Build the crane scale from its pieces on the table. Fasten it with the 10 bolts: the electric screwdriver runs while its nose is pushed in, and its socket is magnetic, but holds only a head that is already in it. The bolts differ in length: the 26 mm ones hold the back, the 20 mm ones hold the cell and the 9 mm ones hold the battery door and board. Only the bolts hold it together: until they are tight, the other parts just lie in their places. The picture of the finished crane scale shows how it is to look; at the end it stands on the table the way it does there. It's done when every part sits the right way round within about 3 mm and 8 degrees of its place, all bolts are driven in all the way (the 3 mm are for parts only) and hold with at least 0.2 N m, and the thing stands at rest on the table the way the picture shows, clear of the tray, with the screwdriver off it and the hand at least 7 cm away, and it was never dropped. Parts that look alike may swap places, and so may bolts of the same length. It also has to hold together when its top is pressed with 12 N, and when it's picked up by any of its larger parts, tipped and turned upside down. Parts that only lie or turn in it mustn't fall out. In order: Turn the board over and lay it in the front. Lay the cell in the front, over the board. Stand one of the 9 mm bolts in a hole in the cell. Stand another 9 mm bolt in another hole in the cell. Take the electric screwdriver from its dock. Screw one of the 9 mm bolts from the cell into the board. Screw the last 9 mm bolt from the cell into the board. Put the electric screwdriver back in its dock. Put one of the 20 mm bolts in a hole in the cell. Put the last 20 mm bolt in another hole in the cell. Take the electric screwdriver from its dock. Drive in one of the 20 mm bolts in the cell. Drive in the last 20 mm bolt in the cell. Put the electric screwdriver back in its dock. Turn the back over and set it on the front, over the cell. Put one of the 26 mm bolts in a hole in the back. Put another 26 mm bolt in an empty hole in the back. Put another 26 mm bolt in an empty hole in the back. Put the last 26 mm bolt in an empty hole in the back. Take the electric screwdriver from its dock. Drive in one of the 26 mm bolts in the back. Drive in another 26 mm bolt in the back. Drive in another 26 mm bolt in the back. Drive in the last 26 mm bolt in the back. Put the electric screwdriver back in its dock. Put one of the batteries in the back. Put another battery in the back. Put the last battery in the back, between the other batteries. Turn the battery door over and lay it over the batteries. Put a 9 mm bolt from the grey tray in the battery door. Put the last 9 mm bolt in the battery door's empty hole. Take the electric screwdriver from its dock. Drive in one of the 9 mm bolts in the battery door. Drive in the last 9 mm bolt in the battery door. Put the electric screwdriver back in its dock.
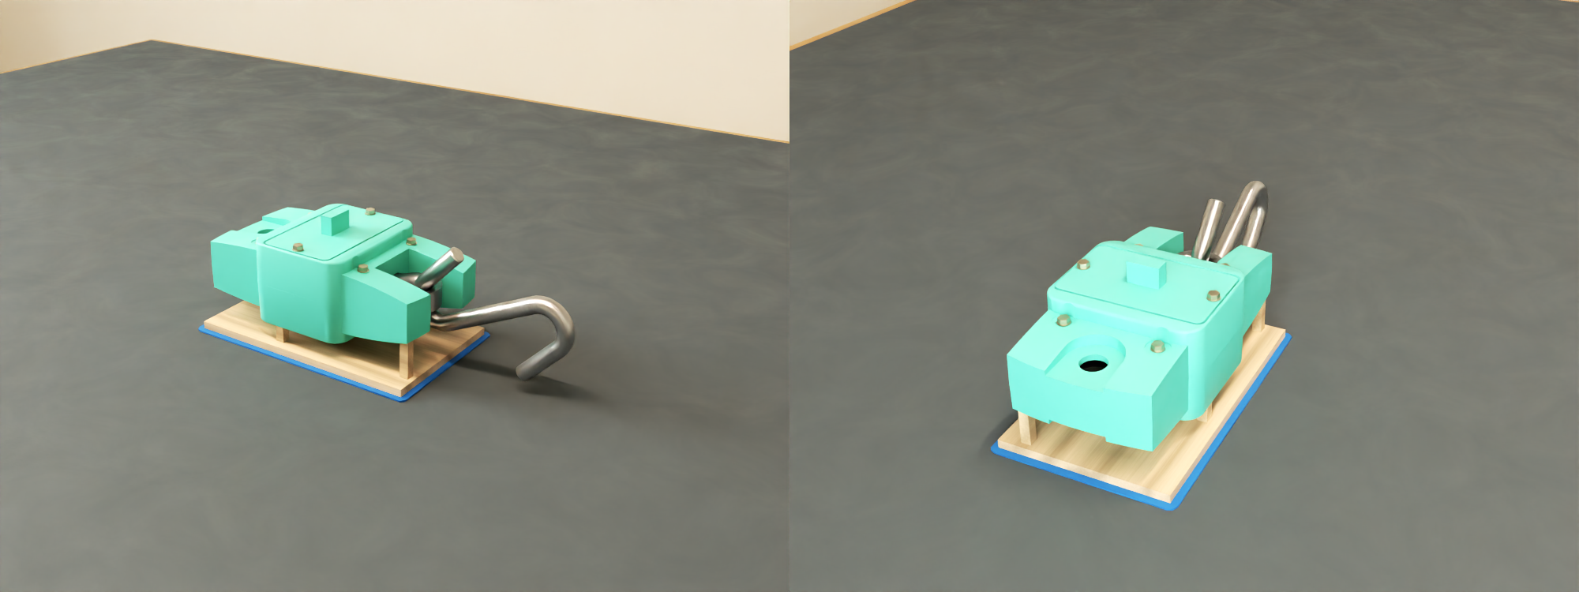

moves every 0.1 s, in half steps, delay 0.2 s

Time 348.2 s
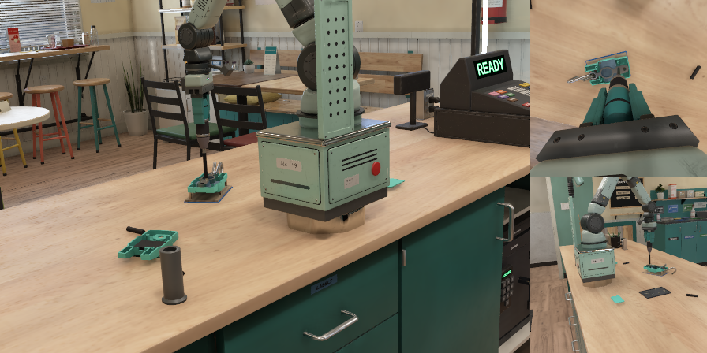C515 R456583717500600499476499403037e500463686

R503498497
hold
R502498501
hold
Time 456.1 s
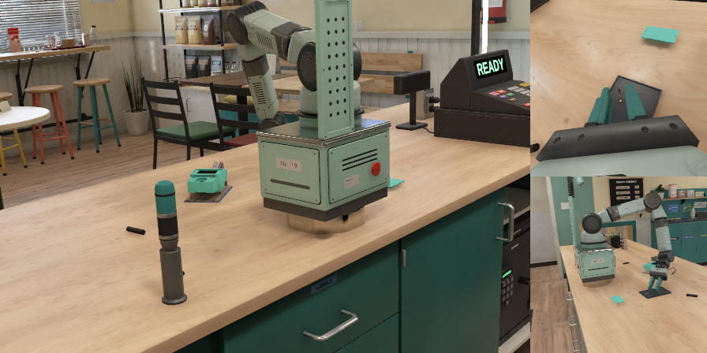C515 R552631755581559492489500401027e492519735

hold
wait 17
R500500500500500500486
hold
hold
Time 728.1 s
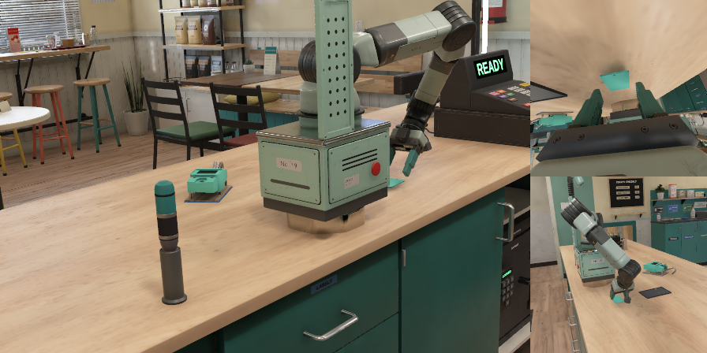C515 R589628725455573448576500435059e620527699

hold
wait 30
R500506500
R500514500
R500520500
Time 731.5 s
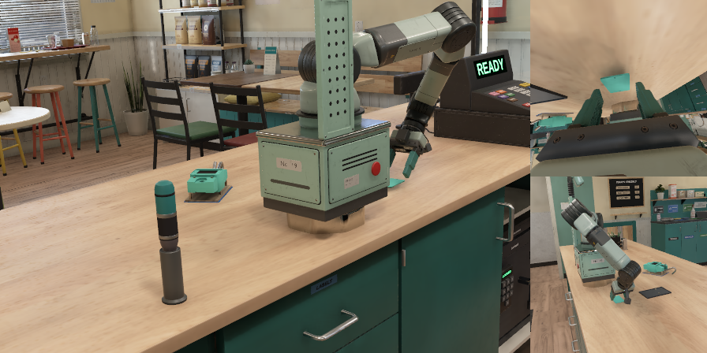C515 R589629725456573448576500435059e620527699

R500524500
R500520500
R499510502
R500506500
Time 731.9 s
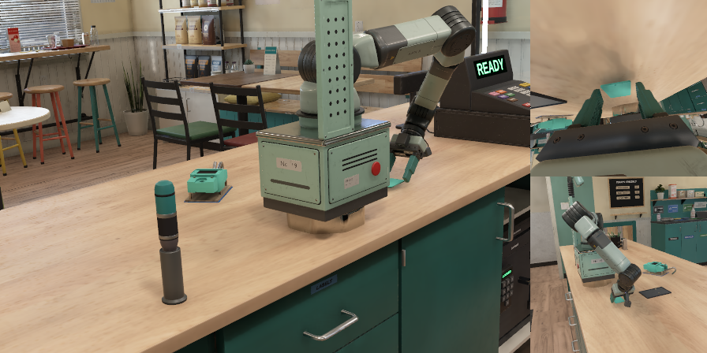C515 R589632725456573448576500435059e620530700

hold
hold
R500500500500500500460
R500500500500500500460
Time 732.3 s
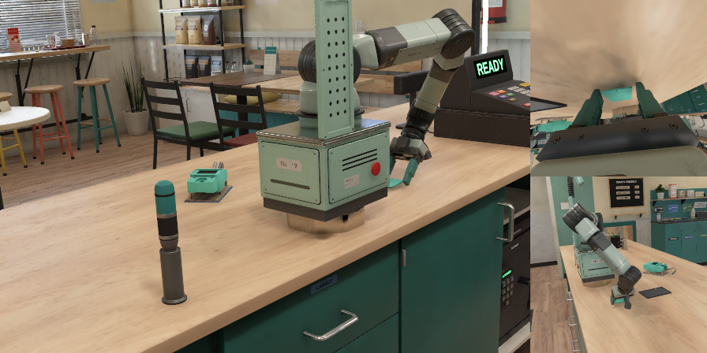C515 R589635725456573448576500435059e620531701

R500500500500500500460
R500500500500500500460
R500500500500500500490
R500500500500500500490
R500498500500500500490
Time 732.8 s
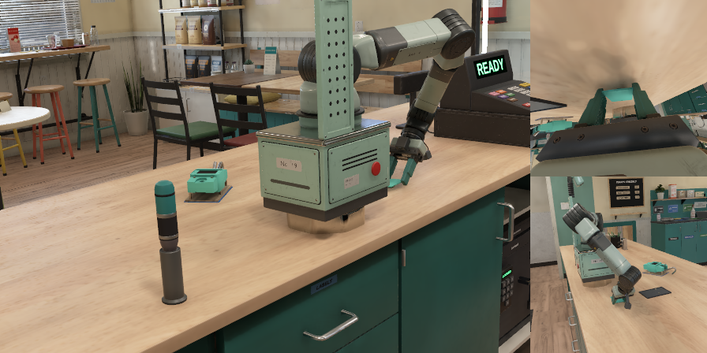C515 R589635725456573448576500435047e620531701

R500496500
R500494500
R500488500
R500480500
R500478500
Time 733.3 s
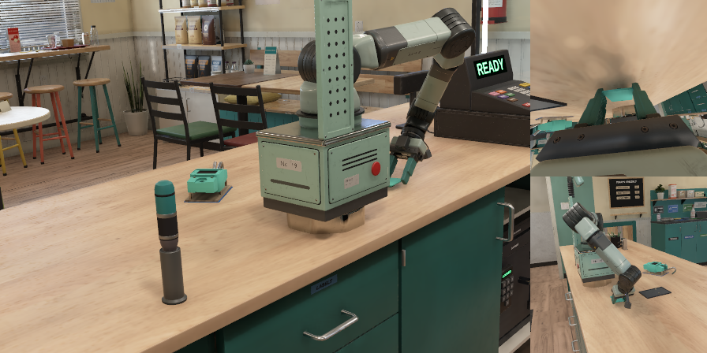C515 R589634725456573448576500435047e620531700

R499480502
R497488501e502496494
hold
hold
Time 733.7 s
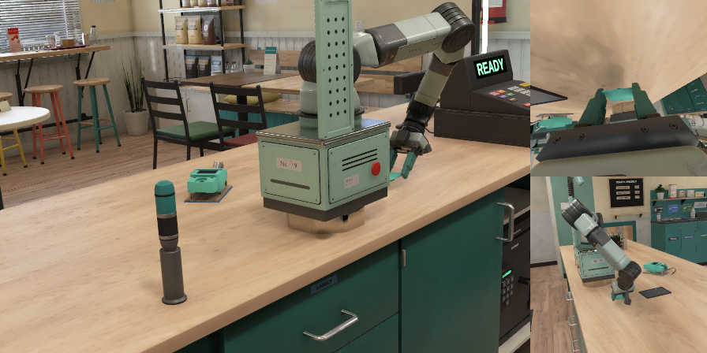C515 R589629725456573448576500435047e620527700

hold
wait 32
R499494502501500498500
R497484503499502496500
R488474509499502491500
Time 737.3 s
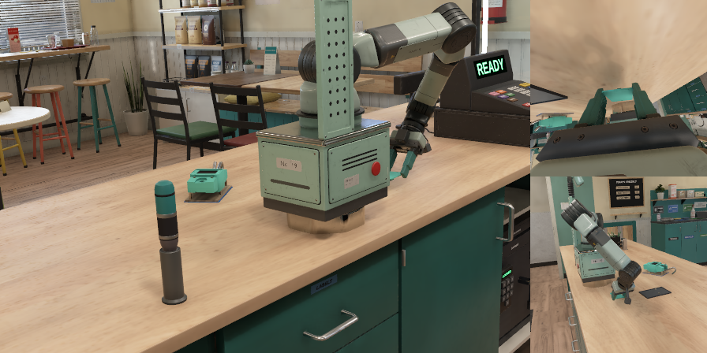C515 R589629725456573448576500435047e620527699

R474466518501504481500
R460466522499506472500
R456472522500510466500
R453478525500510464500
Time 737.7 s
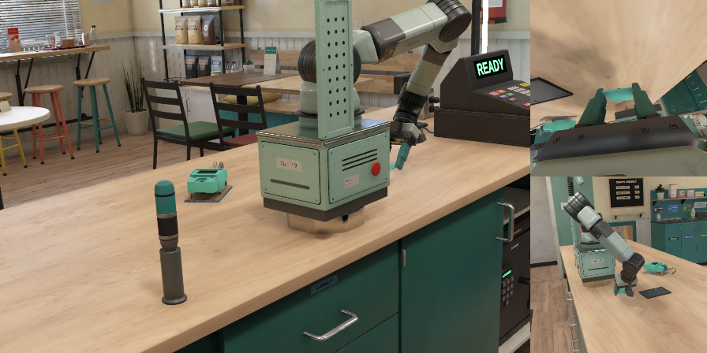C515 R586624727461576449575494434047e617520701

R450482527502510465500
R451486529504510465500
R451488529504510465500
R452490527504510465500e428466551
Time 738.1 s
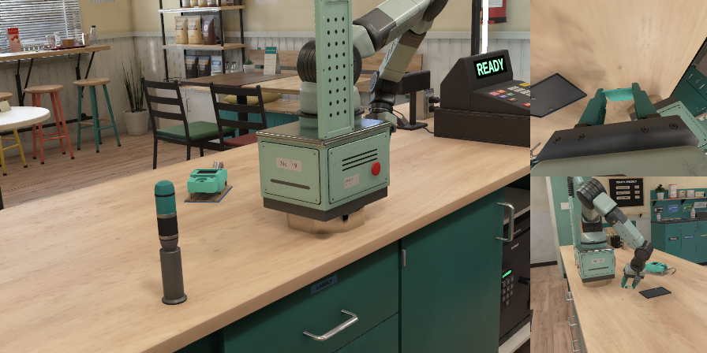C515 R574619733481585452564474428047e606507711

R450492527505512463500
R451492525507512464500
R451490525507510464500
R451492525509510465500
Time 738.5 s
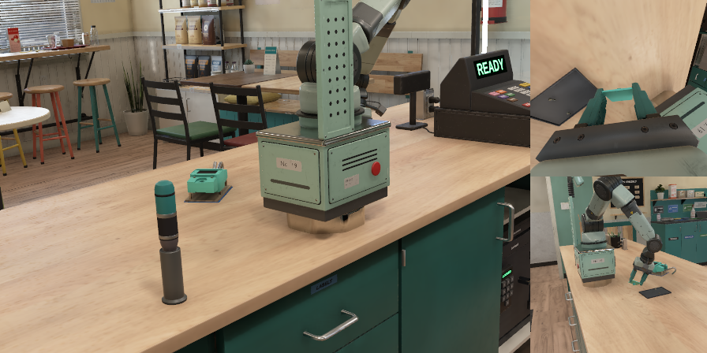C515 R565617738498589455552462423047e590499722

R450492527509512465500
R450492527510512465500e415494535
R447492528510510465500
R448492526510510465500
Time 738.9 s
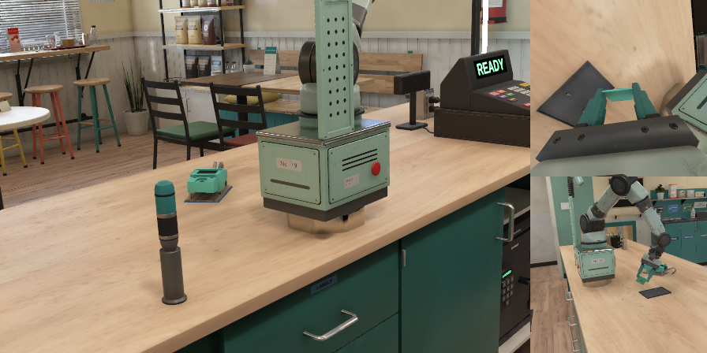C515 R553615744521589460531455416047e570495731

R449492524512512466500
R451494525514510467500
R451494525514510467500
R449492524514510467500
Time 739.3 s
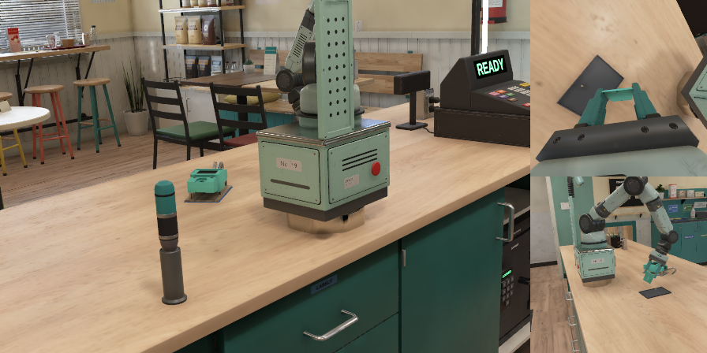C515 R542614749541585465513457411047e551495737

R449494522514508467500
R449496522516508468500
R445496523519508466500
R448498521518508468500e421542506
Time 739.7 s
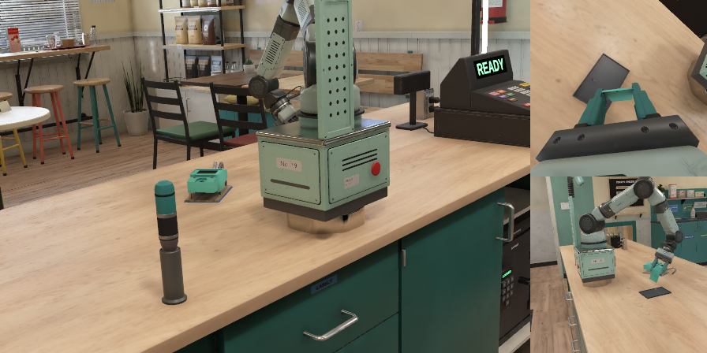C515 R531612754559576471497466406047e532499740

R446502521518506468500
R448506521518506468500
R448510520518506468500
R451514518517504472500
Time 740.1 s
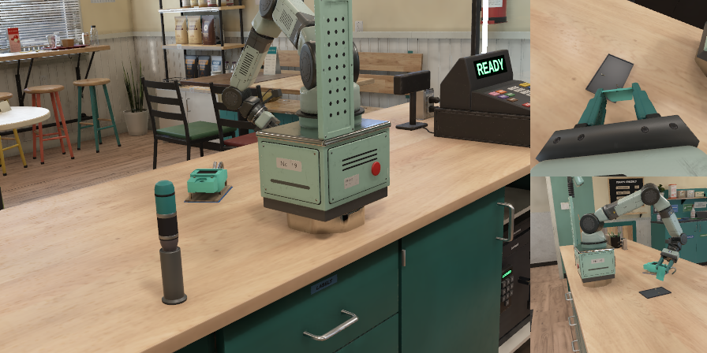C515 R521612758572565476486479403047e514508741

R458520515515502478500
R468526512513502481500
R481534506509500488500
R490536503504500495500
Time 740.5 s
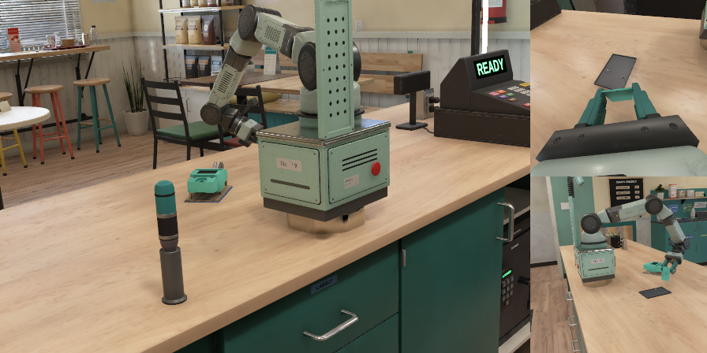C515 R509616762584550481480497402047e499521740

R496530501
R493520502501500504500
R484512503503500516500
R475508506505500527500
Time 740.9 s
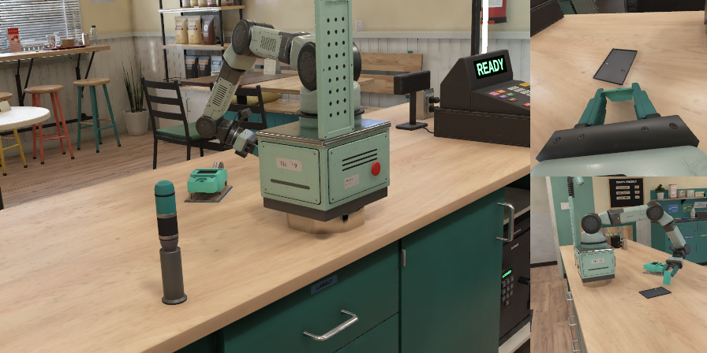C515 R507622763586547482479500402047e494530739

R470508506507500532500
R470510506507500532500e530462506
R473510505507500532500
R475512504507500532500
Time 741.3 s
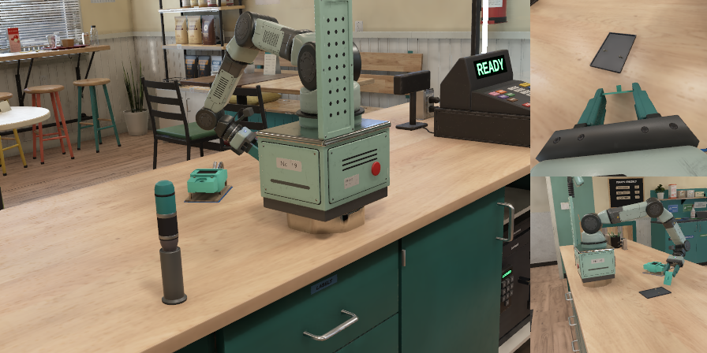C515 R503624764578560484479500402048e496526740

R475514506507500532500
R476516506507500532500
R476516506507500532500
R477514504507500532500
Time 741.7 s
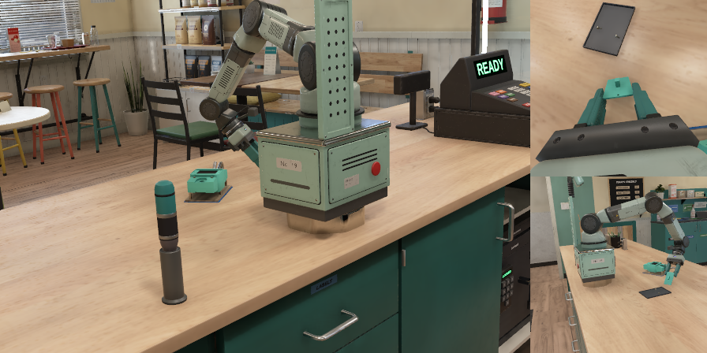C515 R498626765563577487480500402048e502519741

R480514503505500532500
R482516504505500532500
R483518505505500532500
R486520503507500532500
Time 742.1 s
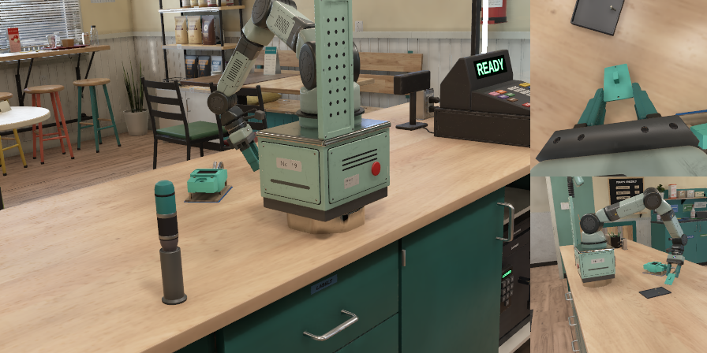C515 R492630766541591492480500402048e509513742

R488520504507500532500
R488520504505500532500
R489520502505500532500e547500511
R490518503507500528500
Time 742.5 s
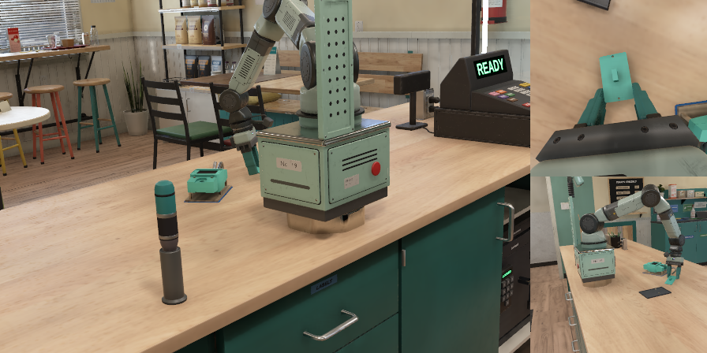C515 R489633767520598496480500402048e517510743

R493514502504500523500
R496510501503500516500
hold
hold
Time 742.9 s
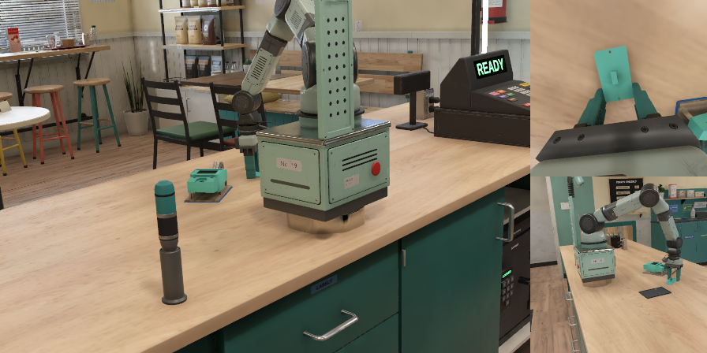C515 R488636767502600500479500402048e525510744

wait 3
R498502499500500500515
R498502499500500500512
R500502500
hold
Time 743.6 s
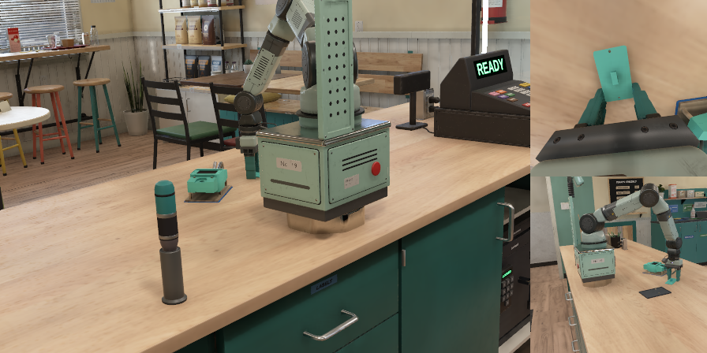C515 R487637767501600500480500402047e525510744

hold
hold
hold
hold
hold
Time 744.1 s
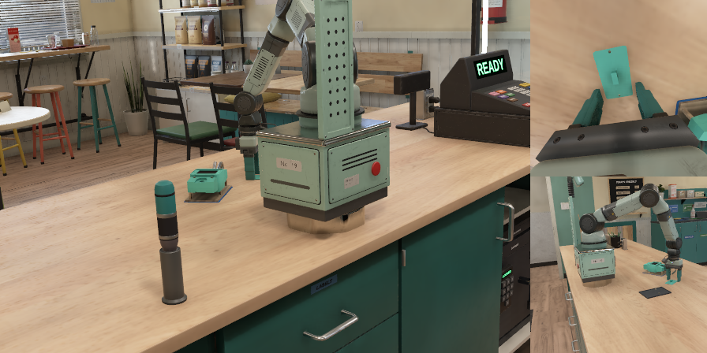C515 R487637767500600500479500402059e525510744

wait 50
R500498500
R500490500
R504482501500500500463
R508474501
R517472500
R531476496
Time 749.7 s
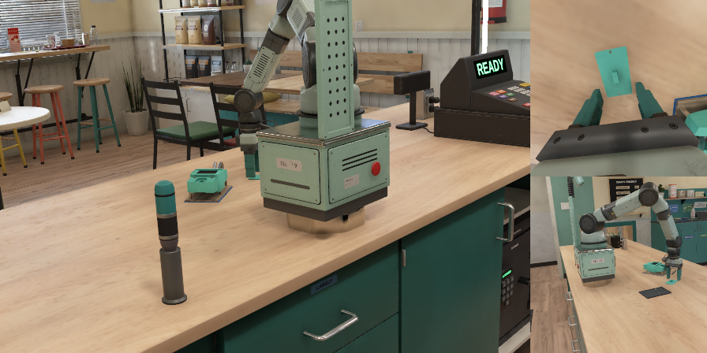C515 R488634767500600500479500402059e526508744

R535484491
R525502494
R514512497
R505514498
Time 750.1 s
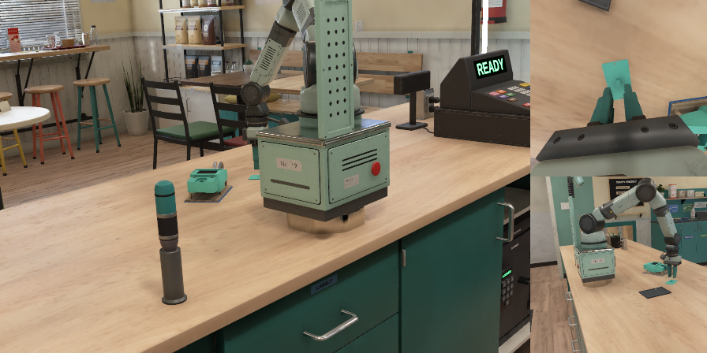C515 R493630766500600500479500402022e531503742

R500510500
hold
hold
hold
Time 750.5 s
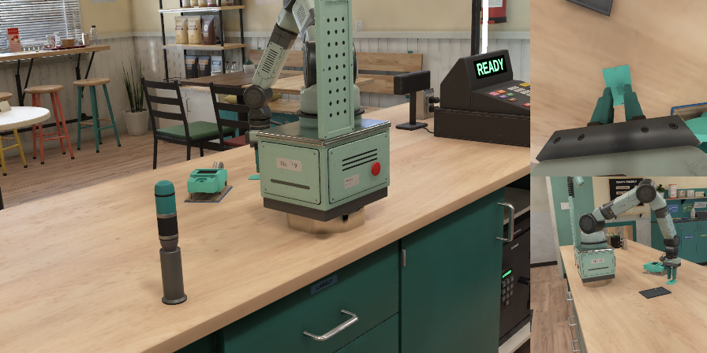C515 R495633766500600500480500402022e531504743

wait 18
R500504500
R500510500
R501514498
R501516498
R502512501
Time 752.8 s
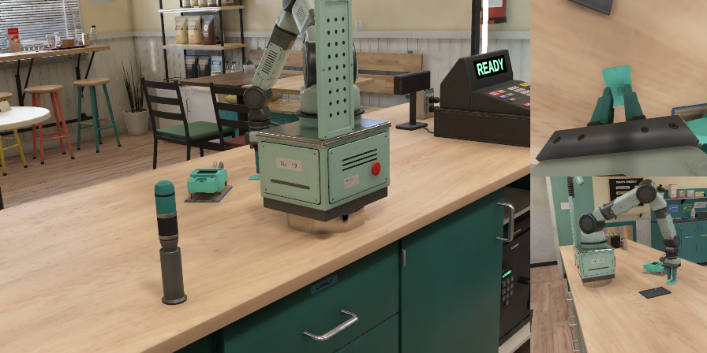C515 R495634766500600500480500402022e530505743

R500506500
R498504499
hold
hold
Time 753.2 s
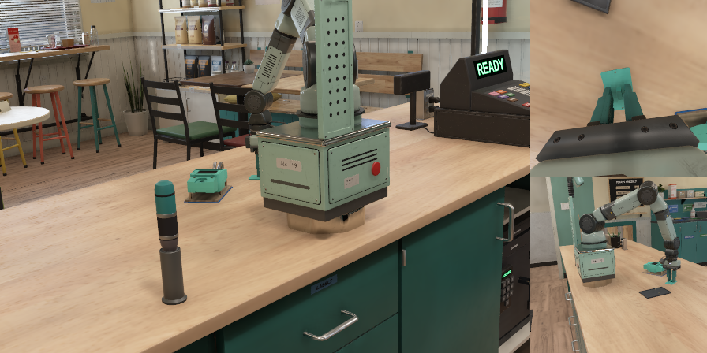C515 R495636766500600500479500402022e529507744

R500500500499500502494
hold
R500500500500500500500
R500500500500500500494
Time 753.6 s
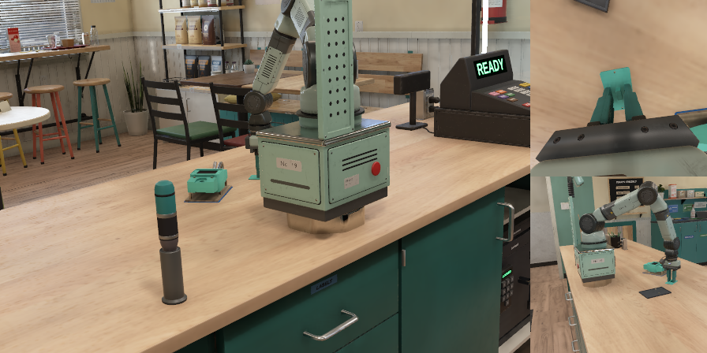C515 R495636766500600500479500402022e529507744

R500500500
R500500500500500500497
hold
hold
